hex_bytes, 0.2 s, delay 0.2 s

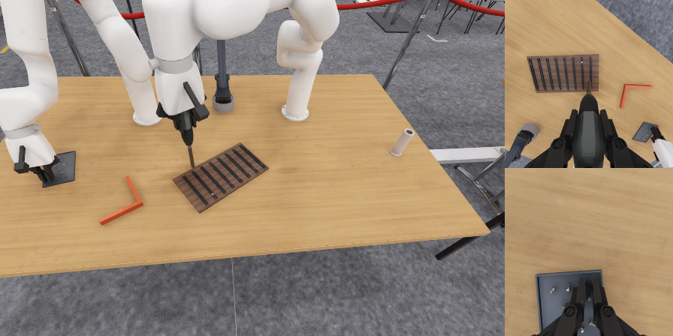R -656 722 542, 10 95 -31, -95 0 -30, 10. L -148 439 520, 0 100 0, -78 0 -63, 30. Camera 1514, 4 77 64, 100 -6 0

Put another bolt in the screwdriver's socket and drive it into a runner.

801805802800800800FFA800800800800800800FFF
